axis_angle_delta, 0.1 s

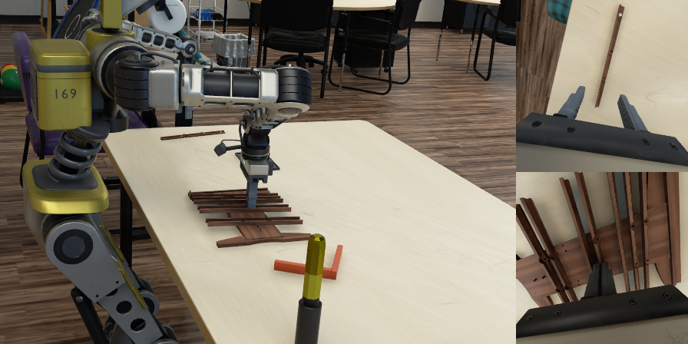R 378 -48 788, -1 1 -100, 17 99 0, 3. L 382 570 844, 0 0 -100, 17 -99 0, 60. Base. Camera -263 -1587 1481, 37 86 -34, 93 -37 7

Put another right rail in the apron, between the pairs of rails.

right position: 0.0 0.0 -0.1; rotation: -0.14 0.97 -0.20 0.1; gripper: 0.0
left position: -0.1 -0.1 -0.2; gripper: 2.4
base: 0.0 0.0 0.0
